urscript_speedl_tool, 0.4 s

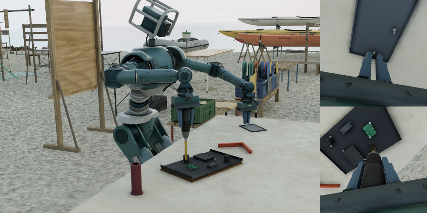R 97 423 1677, 0 100 0, -95 0 -32, 36. L 497 589 2344, -1 100 6, -93 1 -37, 10. Base. Camera 1379, -1 20 98, 100 3 0

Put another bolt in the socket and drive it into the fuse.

speedl(in_tool([0.000, 0.000, 0.000, 0.00, 0.00, 0.00]), a=5) # right
rq_move(254) # right
speedl(in_tool([0.004, -0.001, 0.020, 0.00, 0.00, 0.00]), a=5) # left
rq_move(231) # left
set_base([0.000, 0.000, 0.000])
